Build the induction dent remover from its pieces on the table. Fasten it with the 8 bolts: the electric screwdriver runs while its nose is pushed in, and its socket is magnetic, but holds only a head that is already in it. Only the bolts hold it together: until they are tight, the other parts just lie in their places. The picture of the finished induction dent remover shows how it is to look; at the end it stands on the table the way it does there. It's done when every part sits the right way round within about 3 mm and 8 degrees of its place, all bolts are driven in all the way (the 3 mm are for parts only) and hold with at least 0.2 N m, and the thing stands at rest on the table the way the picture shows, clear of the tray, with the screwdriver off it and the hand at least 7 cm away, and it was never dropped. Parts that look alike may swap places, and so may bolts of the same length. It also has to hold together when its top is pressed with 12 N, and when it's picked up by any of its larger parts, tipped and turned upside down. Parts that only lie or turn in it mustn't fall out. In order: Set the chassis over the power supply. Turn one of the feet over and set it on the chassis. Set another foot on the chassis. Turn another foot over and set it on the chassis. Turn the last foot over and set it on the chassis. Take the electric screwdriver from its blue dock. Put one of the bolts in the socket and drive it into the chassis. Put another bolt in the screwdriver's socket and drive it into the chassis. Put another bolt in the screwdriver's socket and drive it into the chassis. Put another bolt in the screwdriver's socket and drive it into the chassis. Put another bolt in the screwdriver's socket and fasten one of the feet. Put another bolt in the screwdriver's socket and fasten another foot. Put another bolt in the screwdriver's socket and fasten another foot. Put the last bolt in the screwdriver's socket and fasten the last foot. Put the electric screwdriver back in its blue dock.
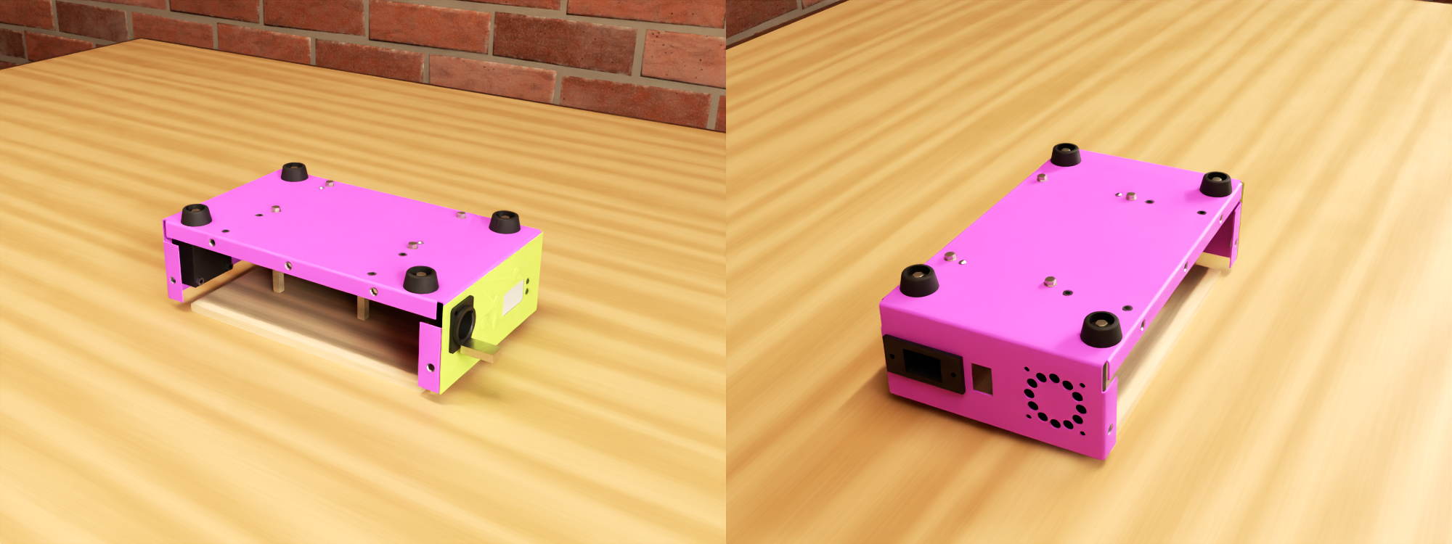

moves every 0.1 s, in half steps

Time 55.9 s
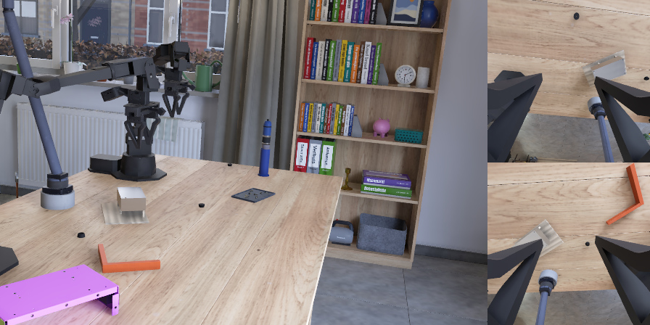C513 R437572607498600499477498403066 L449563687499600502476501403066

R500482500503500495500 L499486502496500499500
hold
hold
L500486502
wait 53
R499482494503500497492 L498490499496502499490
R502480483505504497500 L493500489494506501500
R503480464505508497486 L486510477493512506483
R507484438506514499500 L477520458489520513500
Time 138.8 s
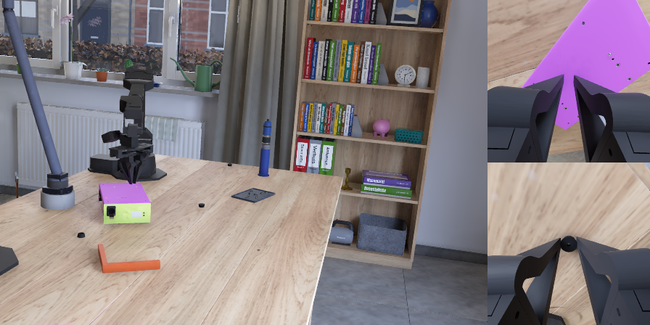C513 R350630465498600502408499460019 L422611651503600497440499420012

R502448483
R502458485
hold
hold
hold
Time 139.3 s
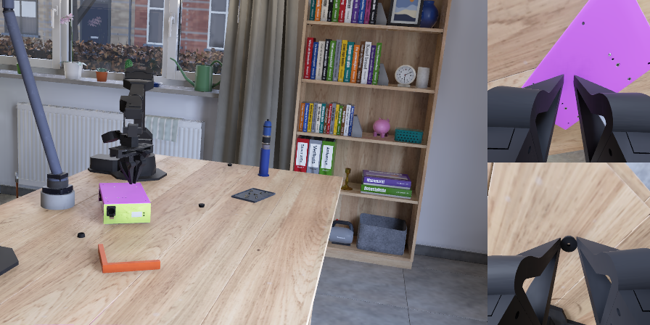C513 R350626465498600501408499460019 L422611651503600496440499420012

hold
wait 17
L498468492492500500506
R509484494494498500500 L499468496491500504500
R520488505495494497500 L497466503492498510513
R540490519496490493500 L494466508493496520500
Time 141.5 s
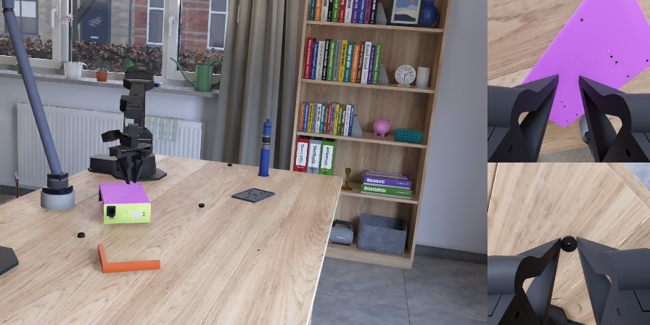C513 R352626466499600501409499459019 L421611651500600496440497420025

R558492535497484488500 L491466513492494533507
R580492550498480484500 L484464510487492547500
R596492565499474480500 L479460507482488558500
R610492578500470475500 L479450499475484566500
R617492588501468473500 L484442492468480572500
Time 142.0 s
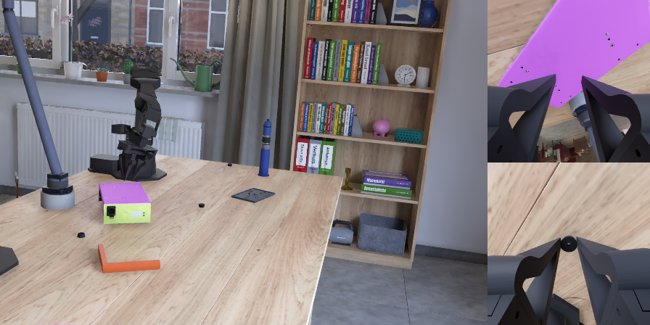C513 R368626478510599504416511446019 L417609653467594489450473417032

R622490593503466470500 L493432481462474571500
R624486593504466468500 L504424474459468568500
R628484590506464468500 L520416466454464565500
R627482588508462465500 L534408463451460560500
R630480583508462465500 L556404461450454556500
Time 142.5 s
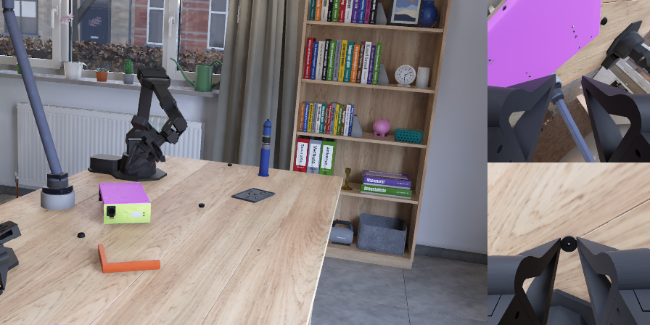C513 R392625496528595514436530429019 L420600648435564458488438422032

R633474580510462465500 L573400461449448550500
R633468580512462466500 L593402467450444546500
R632466584514462466500 L609406473450440541500
R627462588514462466500 L624424484454438540500
R622462593516462465500 L634444493460436537500
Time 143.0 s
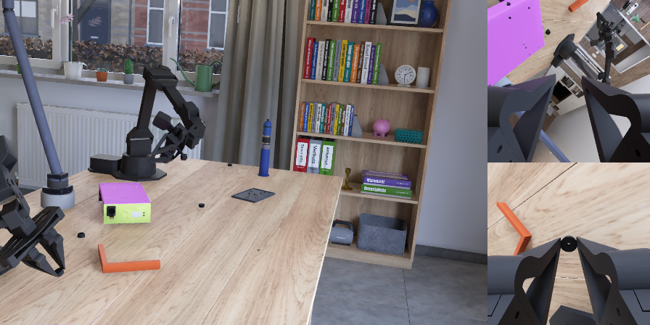C513 R416621513542585533465548420019 L438588642445527421535422448032

R614460601517464467500 L634458502465438533500
R609456607519464468500 L629468503472442528500
R601454617519466468500 L607478500477452524500
R595452623521466468500 L583484496480462517500
R582452630521466470500 L552482487484476512500
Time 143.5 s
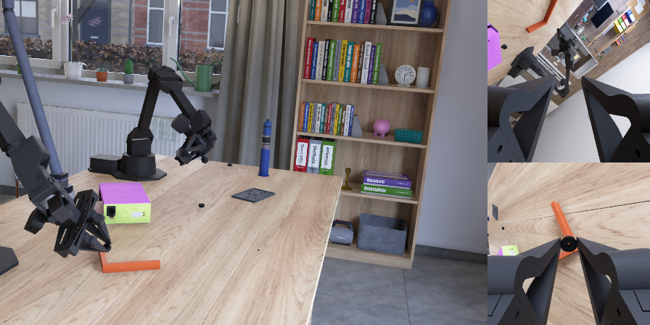C513 R434614536546570554495563423019 L460585642472505404561424478032

R573450634524466471500 L525480477
R563448639524468471500 L509476477
R556446641526468471500 L500472477
R546444643526468473500
R540440645528470472500 L499476486
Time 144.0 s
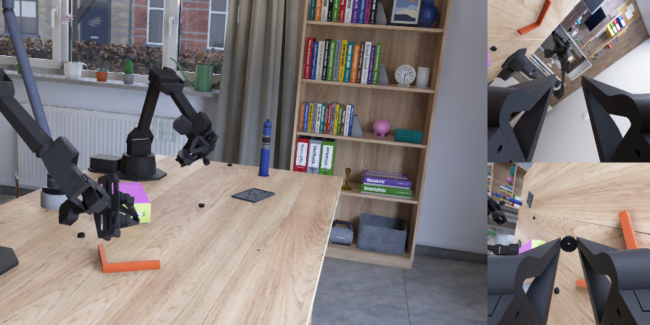C513 R444607563542552574522574436019 L461585640475503403564425481032

R534436646529470474500
R532434645529472474500
R531434643529472474500 L500476494
R533436642530474472500
R539434641530476472500
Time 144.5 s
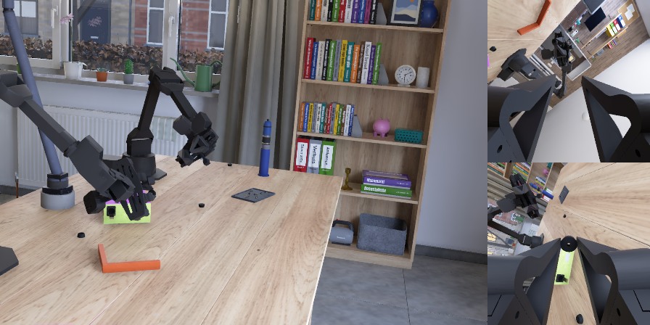C513 R448597591532531589544579457019 L462585639475503403564425481032

R544432642530478472500
R547430641530480470500
R547428641528482470500
R546430637528484470500
R545432631526486471500
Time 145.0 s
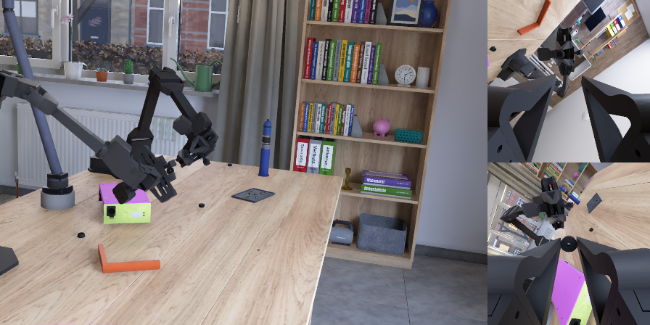C513 R456588618524510597561576477019 L462585639475503403564425481032

R542440617524488473500
R535446600521492476500
R526452578518494481500
R518458557515496486500
R513466536510498489500
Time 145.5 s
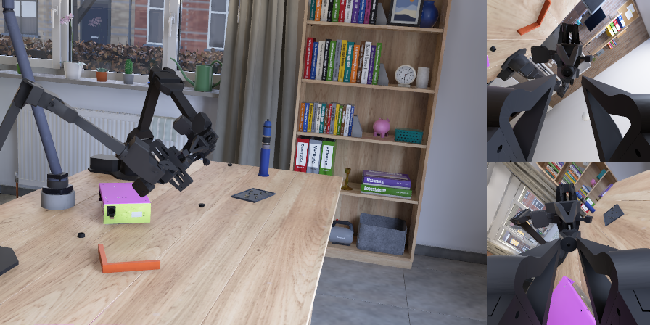C513 R461582635519498598569571488019 L462585639475503403564425481032

hold
hold
R503474505
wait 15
L498478490
L496478483
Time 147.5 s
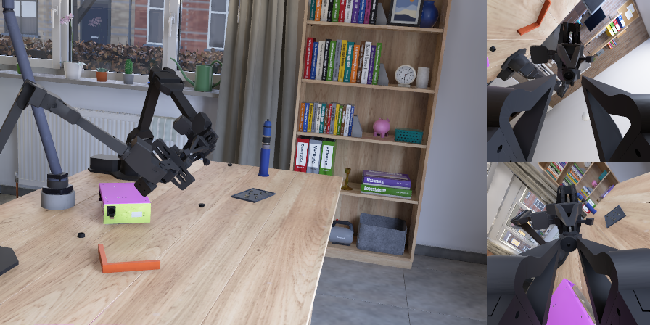C513 R462582636519497598570571489019 L462585639475503403564425481032

L495478479
L494478475
L494476477
L497476478
L497474480
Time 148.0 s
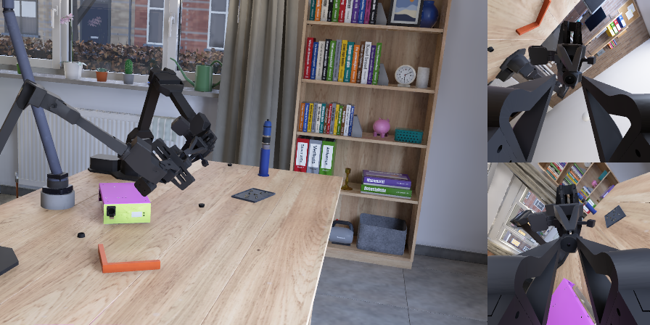C513 R462582636519497598570571489019 L461585636475504403564425481032

L498474482
hold
L497476488
hold
hold
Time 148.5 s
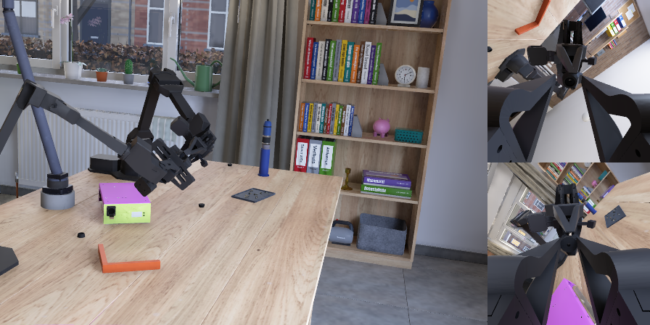C513 R462582636519497598570571489019 L460585634475504403564425481032

L500476494
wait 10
L500476494495500497478
hold
hold
hold
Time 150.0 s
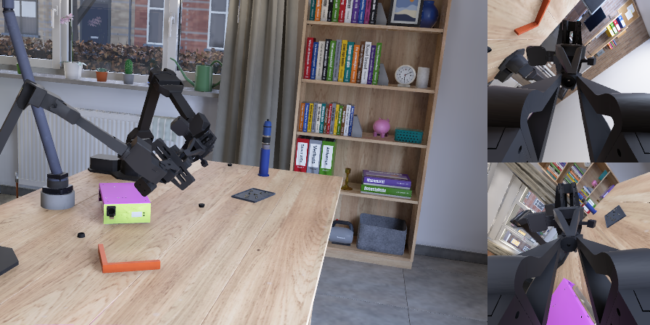C513 R462582636519497598570571489019 L460585634476503403564425481018

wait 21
R501474504505500495515
R501474504505500495513
hold
hold
hold
hold
L497476497
R497472495502500493500 L500468506495500497500
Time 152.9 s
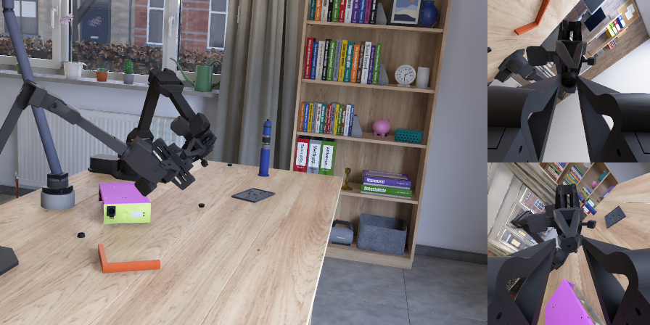C513 R462582636519497598570571489032 L460585634476504403564425481018

R494470483 L500462518493500496500
R491468471502498493500 L496460526494502493500
R486466462500498494500 L489460532495506489500
R474464461497494495500 L466464529497514480500
R453468468491488498500 L438470526500526473500
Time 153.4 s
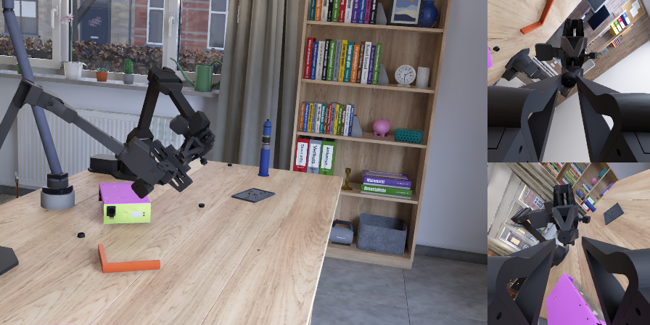C513 R460583631517499599569571488032 L458585638472506404560423477018

R423476488484478502500 L408472521503538462500
R398484505477470506500 L383472519504550451500
R376494516465462509500 L365480521506558443500
R360504525455458509500 L362488526507562438500
R350516519447456509500 L375494535509564436500
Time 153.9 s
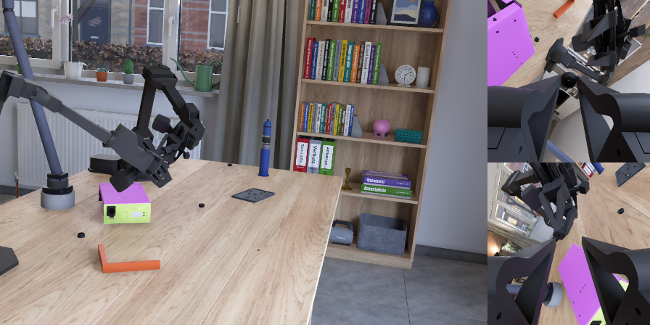C513 R440586632494522597565575487032 L436588643446527420523414455018

R349528505440456509500 L389502542508564434500
R356538484436460508500 L405510548510564434500
R366544467431466505500 L418518553510564432500
R380552448426472500500 L432520558510564432500
R394558432422478495500 L449520560510562432500
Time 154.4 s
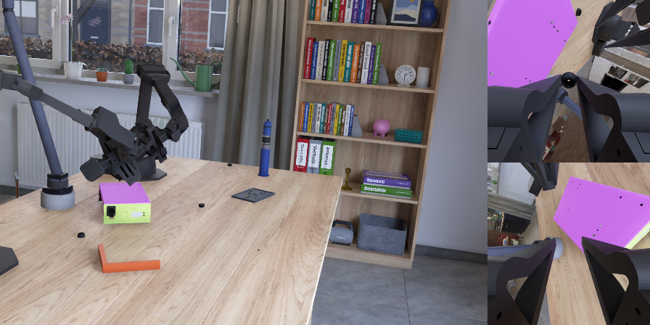C513 R413598627470562572563570467032 L418598653436561453465423446018

R415564416419484489500 L468518562512560431500
R435568403419490483500 L484516562511558429500
R457568395421496474500 L502512557511558427500
R475566391425500465500 L517508553508556426500
R494558401434500459500 L531502548508554426500
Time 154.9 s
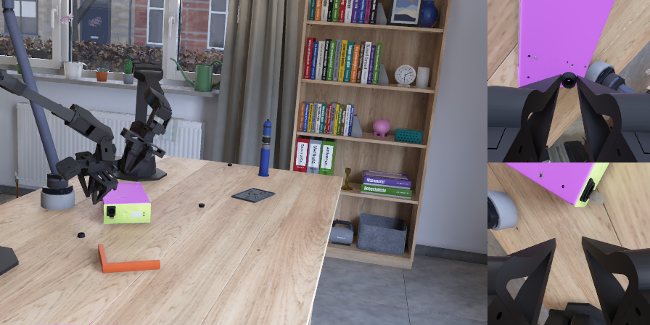C513 R402614608476594526570535438032 L416606666459590485418457461018

R505550414444500458500 L542498543507552428500
R510544434457498461500 L543492533506546433500
R508540451469498468500 L540490521501540440500
R503534470482496478500 L532498513502532452500
R500528485 L522506507501526463500
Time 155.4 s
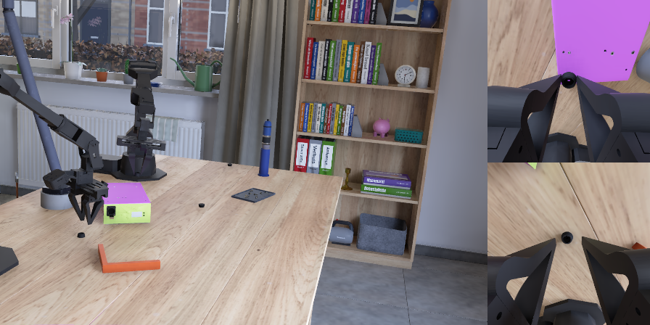C513 R403625596496600500574503433032 L423609672496600498401496485018

R497524497498498492500 L511512503500516477500
R494522501 L502516500
R495518503 L498516499
R495512505500500498500 L495516497
L493512498
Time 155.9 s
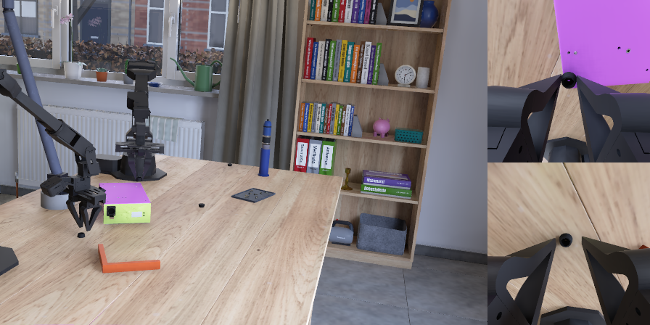C513 R402629596498600500575501433032 L424613673503600499400503490018

L493508498
hold
hold
hold
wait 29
R499500504
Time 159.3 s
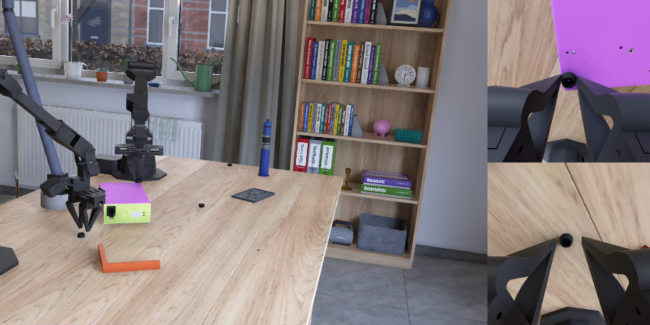C513 R402629596498600499575501434032 L424615673503600499400503491018

R499504502 L497496497
R497508503 L495498497
R495512503 L495500497
R495514503 L493502498
R495514503
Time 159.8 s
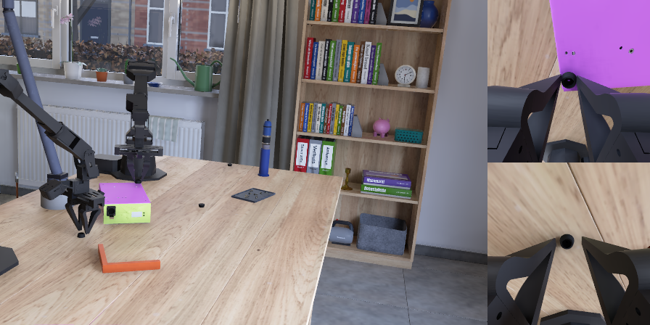C513 R401631596498600499575501434032 L423615673503600499400503491018

R495514503 L495500497
R495512503 L495500497
hold
hold
hold
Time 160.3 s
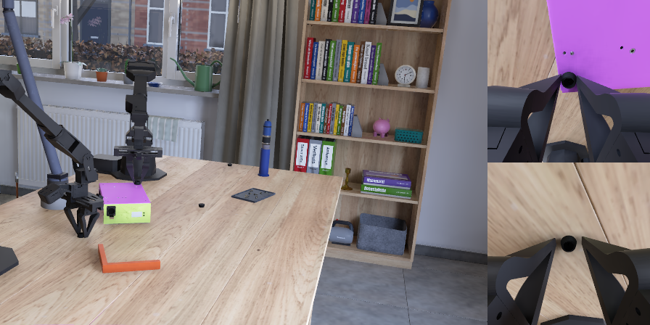C513 R401633596498600499575501434032 L423616673503600499400503491018

hold
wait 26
R501498504501500498478 L499494496498500499515
L499494496498500499510
hold
R499498502
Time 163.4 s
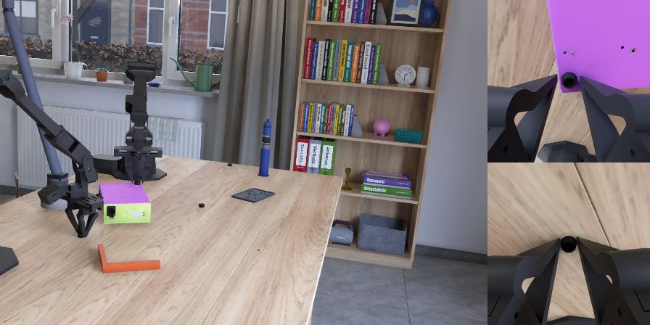C513 R401634596499600499575500434020 L423617673503600499400503491028

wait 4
L497488495496500499500
L498472490494500500500
R501492504 L500458492492500500500
R506480509503500497500 L505452505492498500500
R509466512505500497500 L511446520492496500505
R511454512 L520446540494494500500
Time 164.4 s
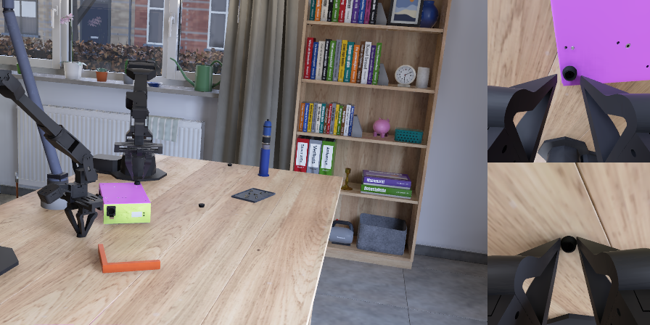C513 R400633595498600499575501434019 L423613675503600499401503490033

R514446513 L529456567496492499500
R513450511507500494500 L537466592496488499500
R513458509 L549478607494482500500
R513466509 L561488613494476500500
L576496607496470499500
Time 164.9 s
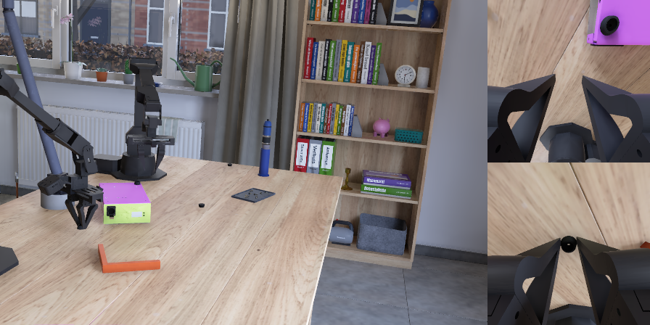C513 R401628596498600499575501434019 L431610694503600499402503479033

L590500597496464499503
L606502587496460499500
L621504579496456499496
L630506577498454499500
L631506581497452497500
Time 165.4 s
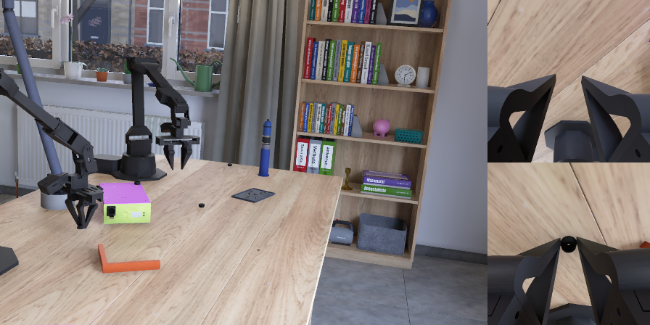C513 R401627596498600499575501434019 L453612711503600500412502453032

L628508590498452499500
L623504597497454497500
L617502605497454497500
L604500612497454497500
L594500619497454497500
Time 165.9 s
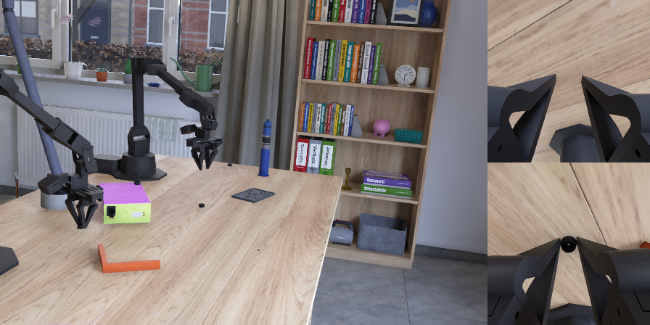C513 R401627596498600499575501434019 L474615733502600501431502427032

L583498626499454494500
L574498632499454494500
L566498640499456494500
L557498647499456494500
L544500652499456496500
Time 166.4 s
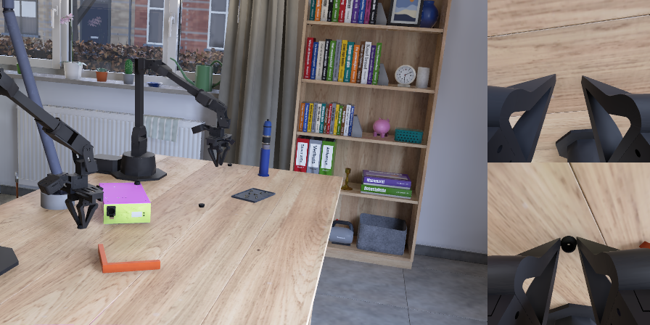C513 R401627596498600499575501434019 L485617760502600502457502410032

L532500653499456496500
L519500652501456496500
L511500652500458494500
L505498651500458494500
L505496651500460494500
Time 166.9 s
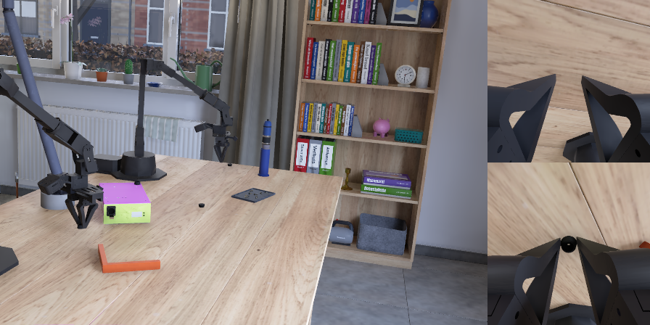C513 R401627596499600499575501434019 L486619790501600502485502401032

L509494650501462496500
L518492648501466496500
L534490646501470498500
L548490643503474495500
L558492634503480495500
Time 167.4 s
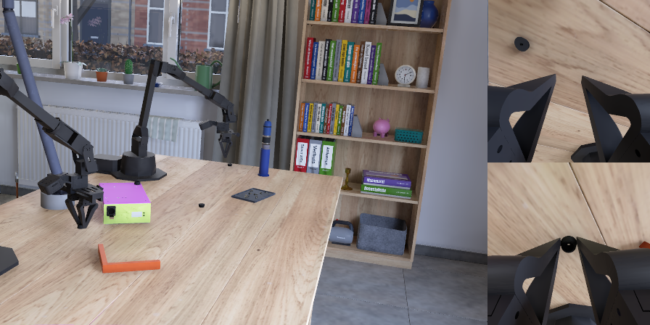C513 R401627596499600499575501434019 L489620817501600502507502400032

L559496621503484495500
L550502601
L536508578503492497500
L521518552501496498500
L510522533
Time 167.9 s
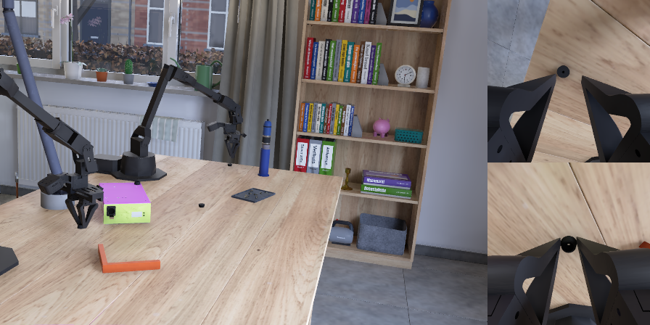C513 R401627596499600499575501434019 L496625833500600502513502401032

L505520521
L504512516
L500506510
L498504507
hold
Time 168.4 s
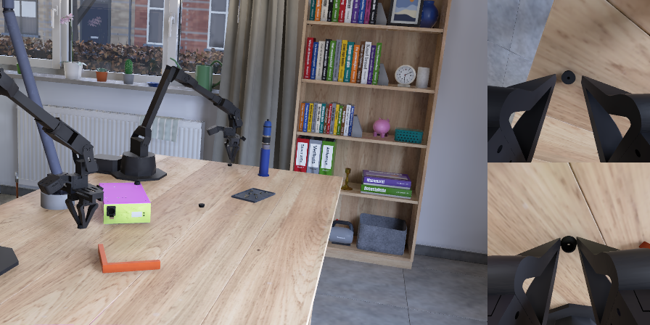C513 R401627596499600499575501434019 L496628835501600503513503401032

hold
hold
hold
hold
hold
hold
hold
hold
hold
hold
hold
hold
hold
L501492506
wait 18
R512482514 L501494506
R512478522503498497500 L501500506
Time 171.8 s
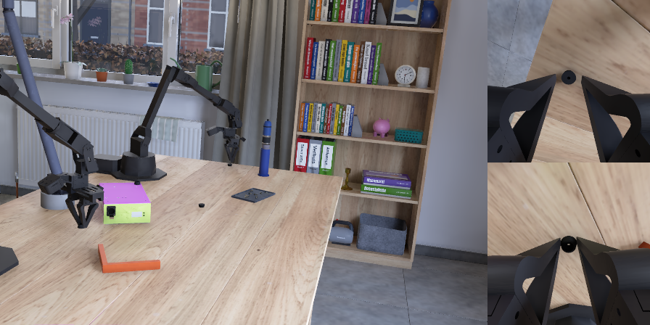C513 R401627596499600500575501434019 L495629835500600503513502401032

R517466537503496497500 L501506504
R522450554502492500500 L499510504
R525430574504488499500 L497510505
R530412594504486499500 L497510505
R530400610503484497500 L499508504
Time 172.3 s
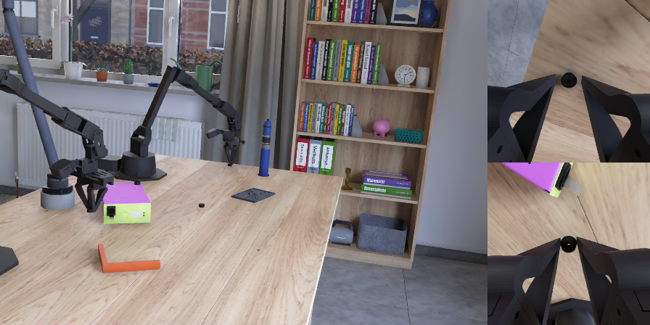C513 R405617607498600500578501437019 L495632835501600503513502401032

R526394619503482497500 L499504504
R520396629504480499500
R513404635504480499500
R507420643504478499500
R496438647504476499500
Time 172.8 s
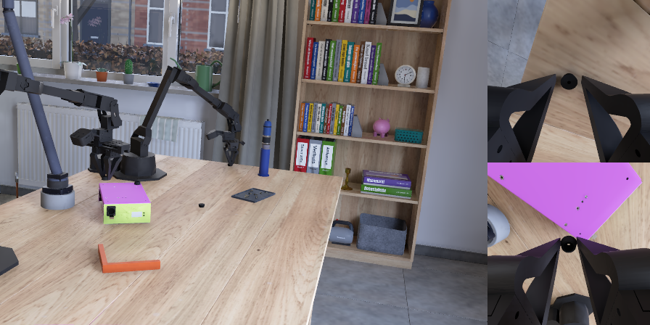C513 R408601631498600499585501447019 L495633835501600503513502401032

R483464648504476499500
R471486647504476499500
R464506637504476499500
R461520623506478499500
R463528600504482499500
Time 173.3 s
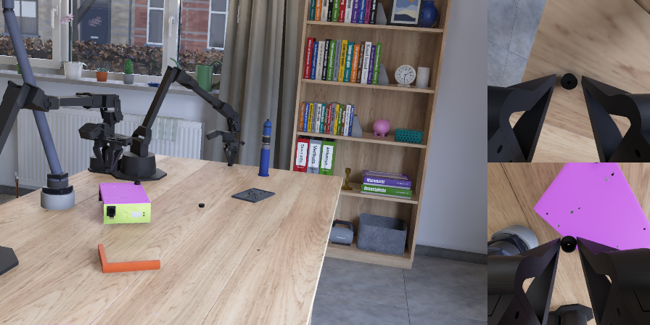C513 R402603657497600499592502461019 L495633835501600503513502401032

R470530578504486499500
R478528553
R483526533
R491520521506498499500
R493512514
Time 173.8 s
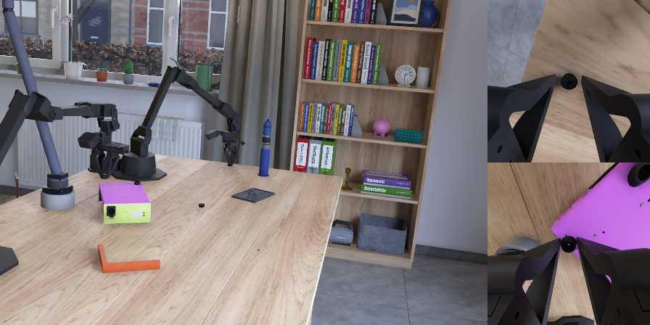C513 R399611664497600499594502465019 L495633835501600503513502401032

R492510508
R492502508
hold
R493492506
hold
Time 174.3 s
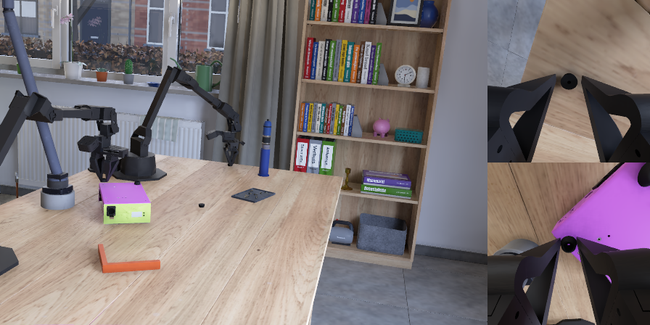C513 R398614665497600499594502465019 L495633835501600503513502401032

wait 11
L501492506
hold
hold
hold
hold
hold
hold
hold
R497490505 L501492506501498498478
R495492505
R495494505
R495496505
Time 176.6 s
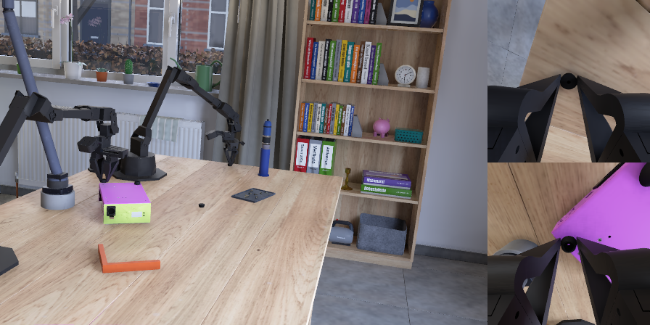C513 R398614665497600499594502465019 L495633835501600502513502401020

R495496505
R495496505
R495496505 L504484507
L509466510505498495500
R495494503 L512450514506498492500
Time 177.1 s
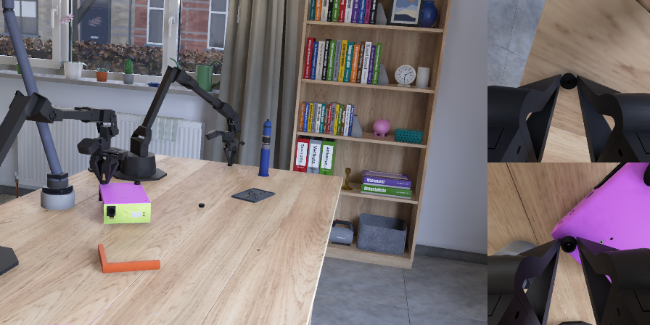C513 R398616665497600499594502465019 L495633834500600502514502401019

L512436516
L514428515
L514430515
L512440514
hold
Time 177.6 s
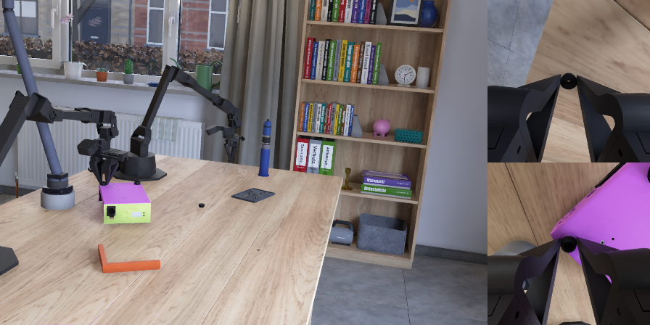C513 R398616665497600498594502465019 L495628835500600502514502401019

hold
hold
hold
hold
hold
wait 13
